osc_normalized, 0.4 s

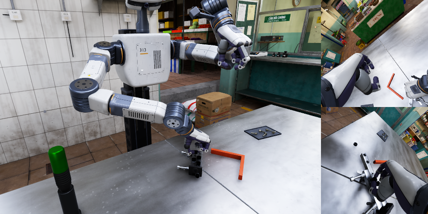R 552 -40 31, 0 1 -100, 10 99 1, 4, tips 18 33 106, 18 61 108, 7 44 67, -10 41 60, -21 41 54. L 637 14 370, 0 0 -100, -100 0 0, 14, tips 17 -26 107, 17 -68 108, 6 -43 74, -10 -40 66, -21 -39 60. Camera 1041 -486 474, -81 48 -35, 51 86 -2

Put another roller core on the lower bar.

[-0.012, 0.004, -0.055, 0.000, 0.000, 0.000, 0.98, 0.000, 0.000, 0.000, 0.006, -0.006, -0.001, 0.000, 0.000, 0.000, 0.000, 0.000, 0.000, 0.000, 0.000, 0.000, 0.000, 0.000, 0.000, 0.000, 0.000, 0.000, 0.70, 0.000, 0.000, 0.000, 0.000, 0.000, 0.000, 0.000, 0.000, 0.000, 0.000, 0.000, 0.000, 0.000, 0.000, 0.000]
